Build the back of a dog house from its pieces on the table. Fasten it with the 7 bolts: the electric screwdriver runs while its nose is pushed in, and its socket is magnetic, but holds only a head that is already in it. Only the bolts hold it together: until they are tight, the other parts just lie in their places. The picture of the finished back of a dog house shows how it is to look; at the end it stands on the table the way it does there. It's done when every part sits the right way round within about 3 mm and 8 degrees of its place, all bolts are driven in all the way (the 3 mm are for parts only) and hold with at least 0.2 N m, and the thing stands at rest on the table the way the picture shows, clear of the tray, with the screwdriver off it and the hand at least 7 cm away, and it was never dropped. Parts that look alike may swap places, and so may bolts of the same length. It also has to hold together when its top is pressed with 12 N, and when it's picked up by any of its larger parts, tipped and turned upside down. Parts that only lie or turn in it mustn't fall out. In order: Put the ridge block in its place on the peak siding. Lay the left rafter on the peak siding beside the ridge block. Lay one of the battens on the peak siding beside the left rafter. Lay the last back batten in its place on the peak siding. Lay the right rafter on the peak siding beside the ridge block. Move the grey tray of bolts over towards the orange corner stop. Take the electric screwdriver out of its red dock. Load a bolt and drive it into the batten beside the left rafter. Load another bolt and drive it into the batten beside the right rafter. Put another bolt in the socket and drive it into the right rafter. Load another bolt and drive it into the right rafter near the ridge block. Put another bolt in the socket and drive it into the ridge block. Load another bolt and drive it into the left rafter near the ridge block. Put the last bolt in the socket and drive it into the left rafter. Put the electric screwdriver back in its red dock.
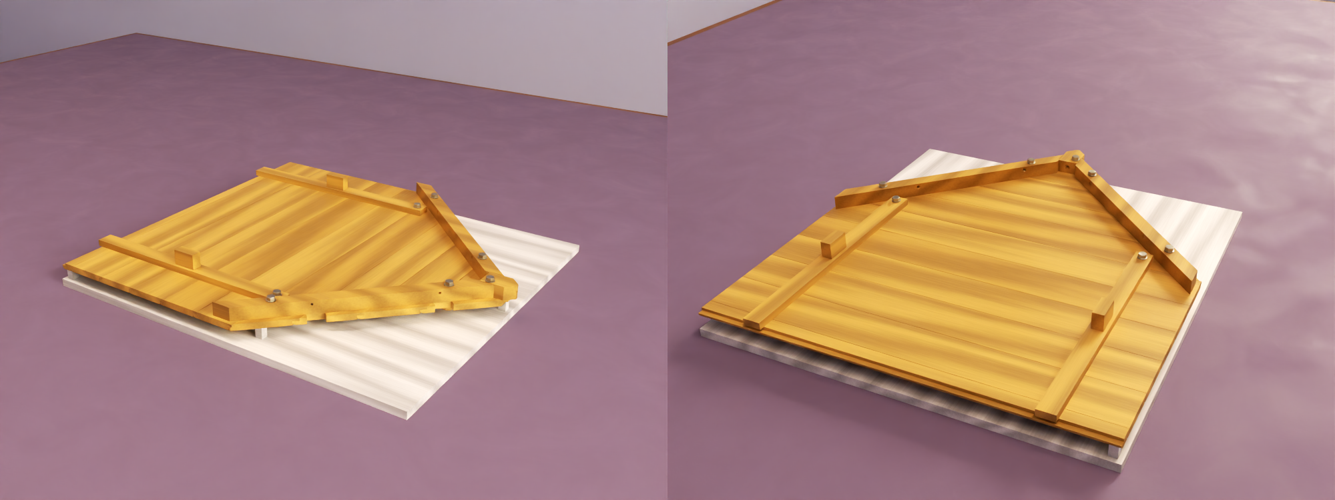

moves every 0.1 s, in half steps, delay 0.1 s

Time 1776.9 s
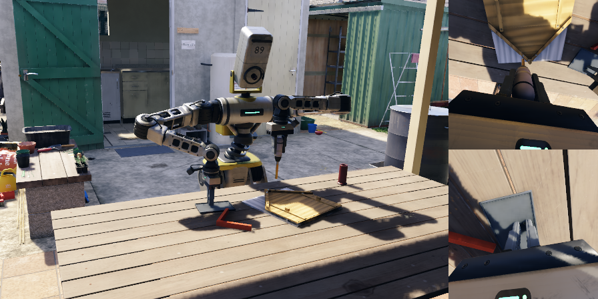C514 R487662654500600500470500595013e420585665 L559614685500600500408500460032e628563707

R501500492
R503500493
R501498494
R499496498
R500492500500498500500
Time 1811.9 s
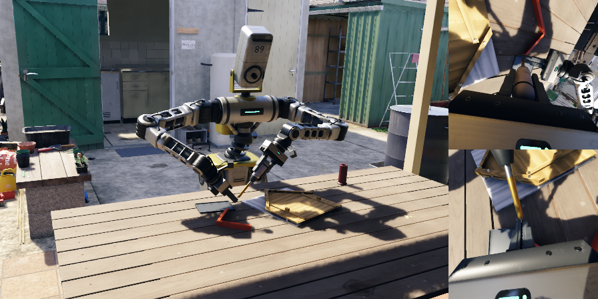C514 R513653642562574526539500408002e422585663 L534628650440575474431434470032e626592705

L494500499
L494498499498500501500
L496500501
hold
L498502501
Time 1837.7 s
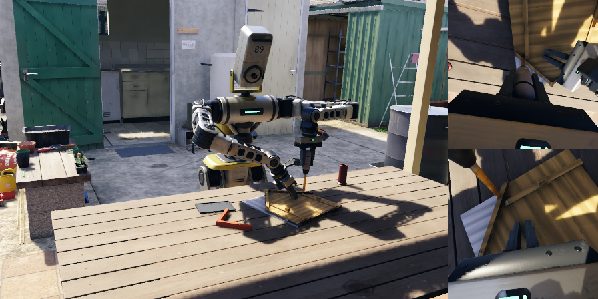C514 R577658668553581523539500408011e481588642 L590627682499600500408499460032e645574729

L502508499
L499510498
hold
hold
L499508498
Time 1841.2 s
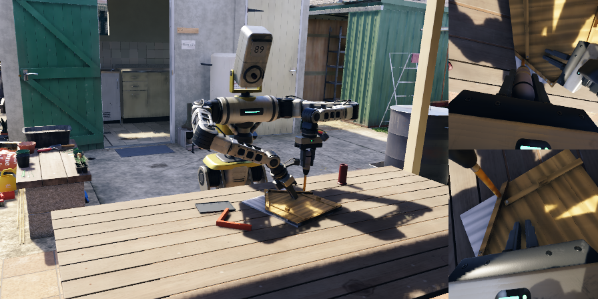C514 R577658668553581523539500408011e481588642 L590627682500600500408500460032e645574729

hold
hold
hold
L502512499
hold
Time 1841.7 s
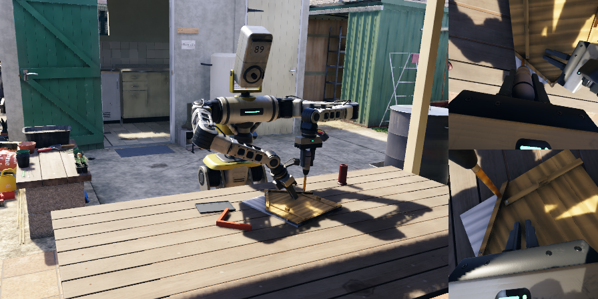C514 R577658668553581523539500408011e481588642 L590628682500600500408500460032e645574729

hold
hold
hold
L500512500
hold
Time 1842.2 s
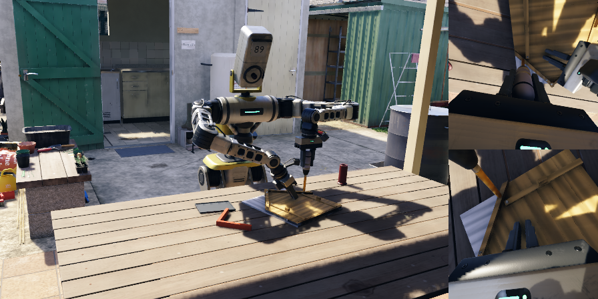C514 R577658668553581523539500408011e481588642 L590628682500600500408500460032e645574729

L502512499
hold
hold
L503512500
hold
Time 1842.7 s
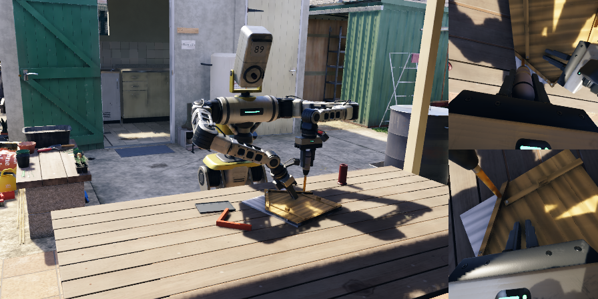C514 R577658668553581523539500408011e481588642 L590628682500600500408500460032e645574729

L501512502
L500512500
hold
L502512499
hold
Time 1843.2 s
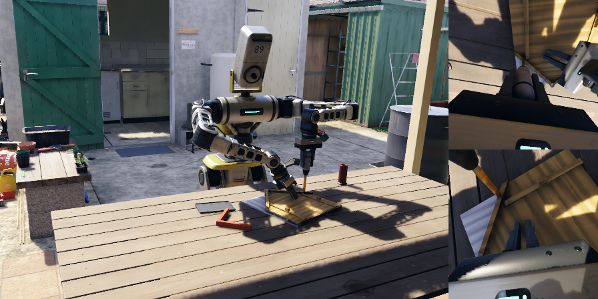C514 R577658668553581523539500408011e481588642 L590628682500600500408500460032e645574729

hold
L502512499
hold
hold
hold
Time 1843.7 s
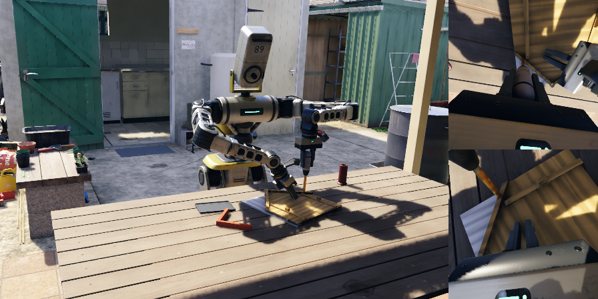C514 R577658668553581523539500408011e481588642 L590628682499600500408500460032e645574729

hold
hold
hold
hold
hold
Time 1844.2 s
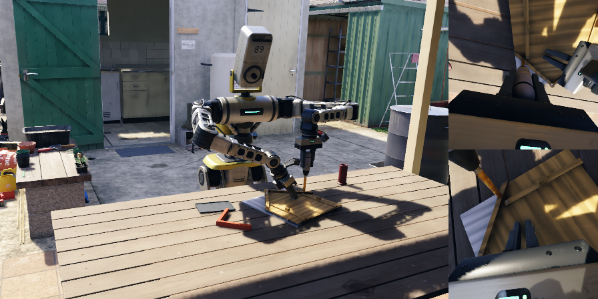C514 R577658668553581523539500408011e481588642 L590628682499600500408500460032e645574729

hold
hold
hold
hold
hold
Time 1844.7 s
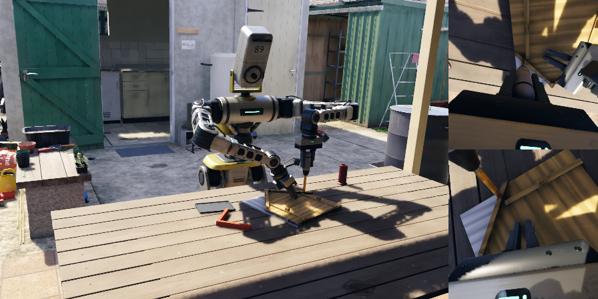C514 R577658668553581523539500408011e481588642 L590628682499600500408500460032e645574729

hold
L502508499
L502504499
L502498499
L502498499
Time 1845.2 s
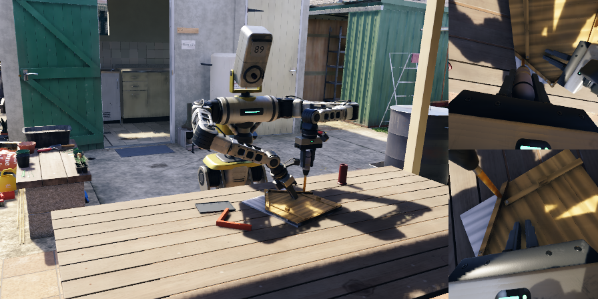C514 R577658668553581523539500408011e481588642 L590628682499600500408500460032e645574729

L502498499
L500498500
hold
L500500500
L502504499
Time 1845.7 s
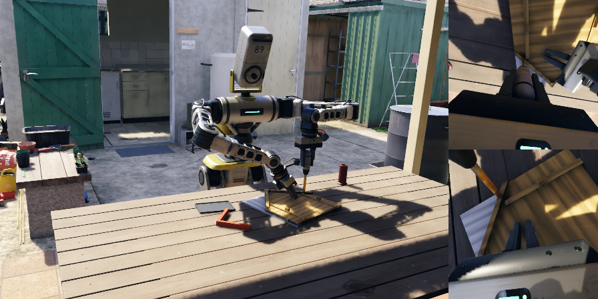C514 R577658668553582523539500408011e481588642 L590627682499600500408499460032e645574729

L502508499
L502510499
L502512499
L502512499
hold
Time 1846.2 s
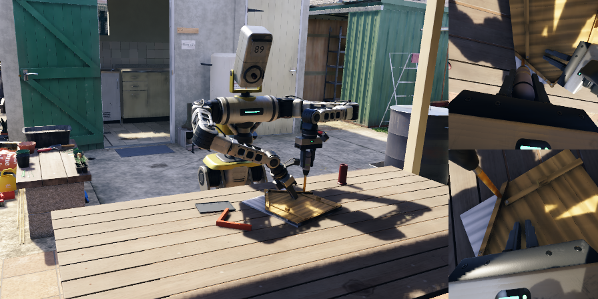C514 R577658668553581523539500408011e481588642 L590628682499600500409499459032e645574729

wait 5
L502510499
hold
hold
hold
L503510500
hold
hold
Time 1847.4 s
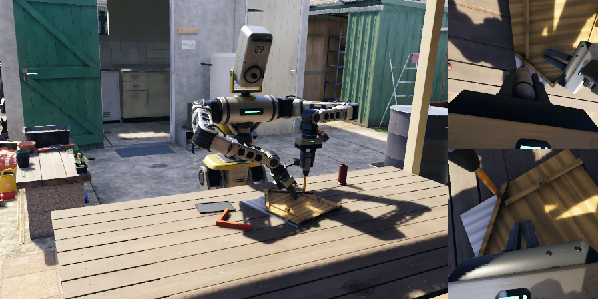C514 R577658668553581523539500408011e481588642 L590628682499600500408499460032e645575730

L502510499
hold
hold
hold
hold
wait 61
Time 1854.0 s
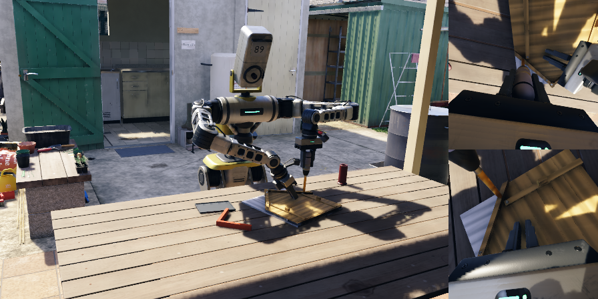C514 R577658668553581523539500408011e481588642 L590628682499600500408499460032e645575729

hold
hold
hold
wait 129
L502504499
L503498500
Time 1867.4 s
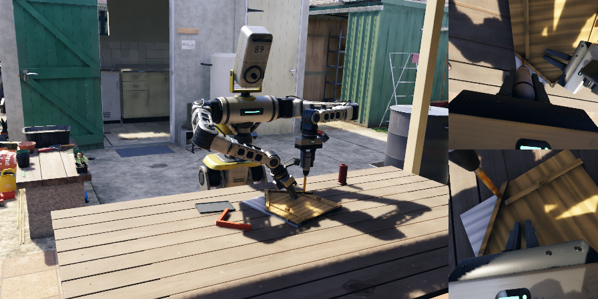C514 R577658668553581523539500408011e481588642 L590628682499600500408499461032e645575729

L503490500
L503480500
R500500500 L501462502
R498496501498500501504 L502450503e500470503
R496484501498498501500 L511450512
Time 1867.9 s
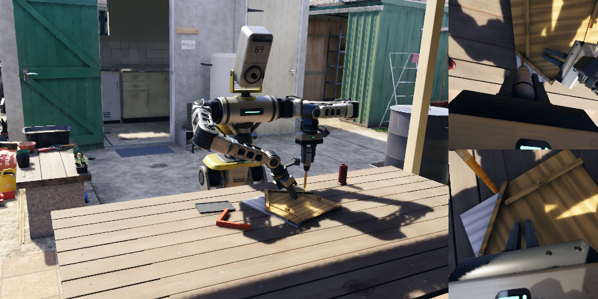C514 R577658668553582523539500408011e481588642 L590622682500600500408500460032e645572730

R487472502500496503500 L523456523
R468466500499494506500 L541466537499500498500
R449464494496490508506 L555476549
R433466491494486509500 L562486559
R420470488494484512505 L567492563
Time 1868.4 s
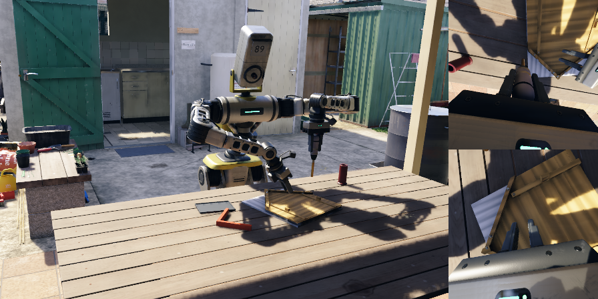C514 R568650667548585524545500411021e476582641 L601612692500600499408500461032e649568742

R414470485494482512500 L572490564500500500500
R411468485495484511504 L576486566
R408468484495486511500e427468515 L576482566
R406470485494484512504 L576484566e484520602
R406472488493484510500e425478526 L576488566499500498500
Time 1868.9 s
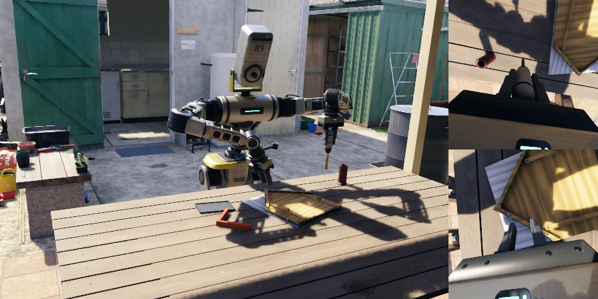C514 R544641663535590525558500418034e457574643 L621609710500600499408499461032e650572772

R407468490494486509504 L575490564
R408462492493486510500 L574490563e472522574
R408464492493486510500e430486540 L570494561
R410466488493484510500 L563498554e473518551
R411468485493484510500e438492547 L548508544499500498500
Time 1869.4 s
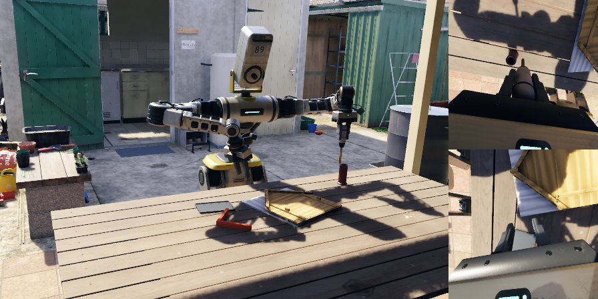C514 R518631660524595522568499427038e435570652 L641607728500600498408499461032e642577795

R408468484493484510500 L534522530
R408466484490484510505 L518534519
R415474484490484510500 L506548508
R431480485493486510496 L500558503
R453486489495490506500 L498562501
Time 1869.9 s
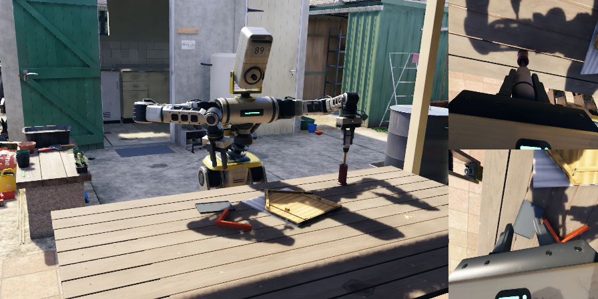C514 R494623656514598516579499438041e419571667 L647617734501600497408500461032e636581804

R473492492496494505500 L499560498
R487496495 L500552497
L502542499e497504502
R500500500500500500500 L500530500
L500518500
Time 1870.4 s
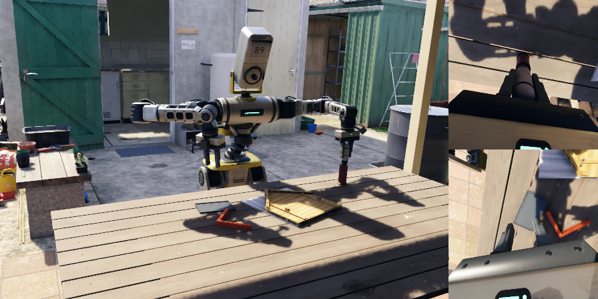C514 R489621655510598514581500441039e415572670 L647632734501600498408500461032e634580806

L502512499
L503506498
hold
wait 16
L503504498499500498524
hold
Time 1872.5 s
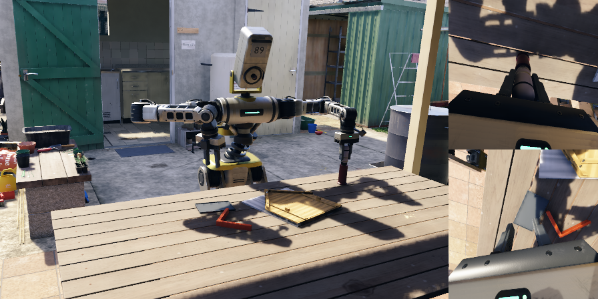C514 R489621655510598514581500441039e415572670 L647634735500600498408499461032e634580807

hold
hold
hold
L500492500
L502482499
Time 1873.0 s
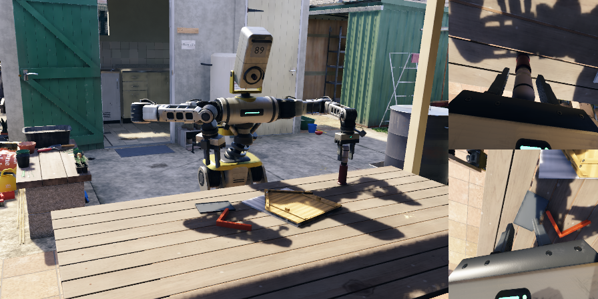C514 R489621655510598514581500441039e415572670 L647634734501600498408500461056e634580807

L501466502
L501450502
L500436500
L499426498
L499430498e513504484
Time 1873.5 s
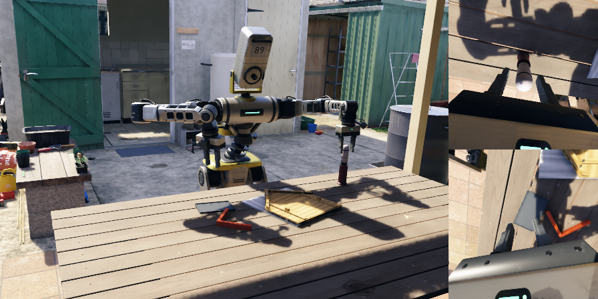C514 R489621655510598514581500441039e415572670 L648623735501600497408500461056e635580806

L500440500
L500456500
L500474500
L500488500
L500496500
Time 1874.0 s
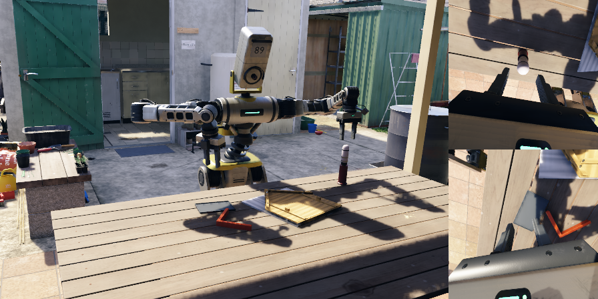C514 R489621655510598514581500441039e415572670 L647608734501600497408500461056e638580802

hold
hold
hold
hold
hold
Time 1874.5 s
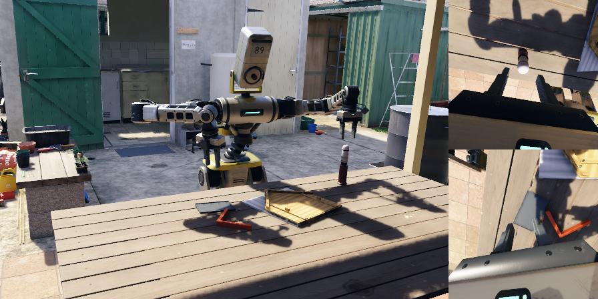C514 R489621655510598514581500441039e415572670 L647608734501600498408500461056e638580802

hold
hold
hold
hold
hold
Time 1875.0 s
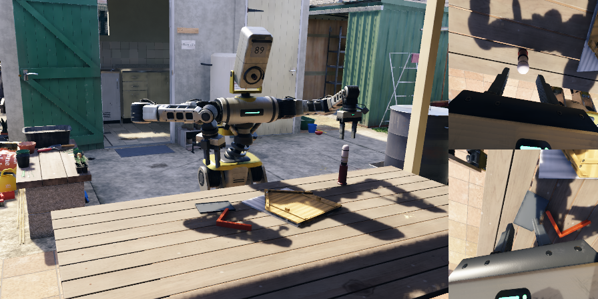C514 R489621655510598514581500441039e415572670 L647608734501600498408500461056e638580802

done
